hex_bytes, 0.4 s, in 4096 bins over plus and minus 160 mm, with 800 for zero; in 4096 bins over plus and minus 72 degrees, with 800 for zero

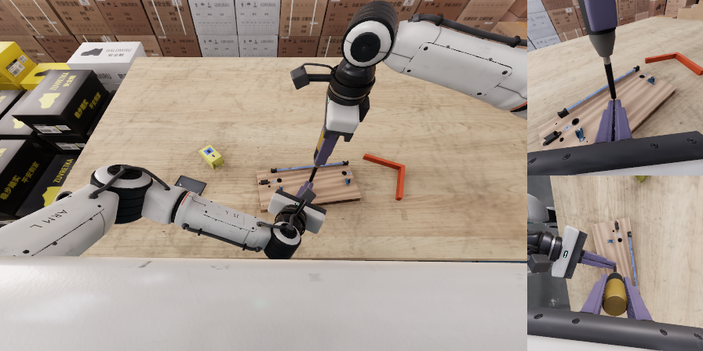R 140 399 306, -1 100 0, 20 0 98, 34. L 133 550 294, 38 53 76, 89 0 -45, 2. Base. Camera 597, 0 86 52, 100 0 0

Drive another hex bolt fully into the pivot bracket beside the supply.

7FC7FA802801803574CF7800800800800800800FA4800800800
